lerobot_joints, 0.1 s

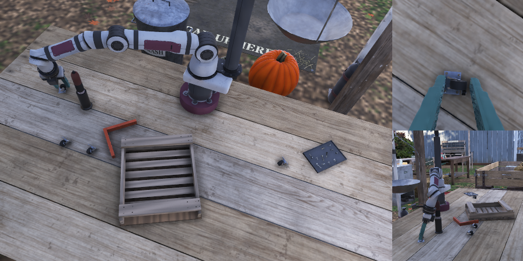R joints 64 76 35 -45 82 -109, 176 -554 29, -30 -17 -94, -49 87 0, 34. Camera 806 200 986, -54 -13 -83, -33 94 7
{"j1.pos": 64.0, "j2.pos": 76.4, "j3.pos": 35.0, "j4.pos": -45.1, "j5.pos": 81.8, "j6.pos": -108.8, "grip.pos": 43}

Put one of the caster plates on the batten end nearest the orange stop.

{"j1.pos": 64.0, "j2.pos": 76.4, "j3.pos": 35.0, "j4.pos": -45.1, "j5.pos": 81.7, "j6.pos": -108.8, "grip.pos": 0}
